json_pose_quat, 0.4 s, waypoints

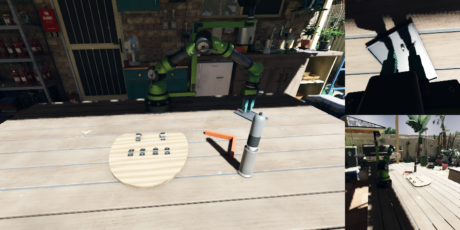R 128 500 28, 0 0 -100, -12 99 0, 23. Camera 906 29 422, -88 5 -47, 7 100 -2
{"arm": {"position": [0.128, 0.500, 0.028], "rotation": [0.002, -0.060, 0.998, 0.002], "gripper": 0.023}}

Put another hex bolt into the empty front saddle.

{"arm": {"position": [0.127, 0.500, 0.019], "rotation": [0.002, -0.058, 0.998, 0.002], "gripper": 0.017}}
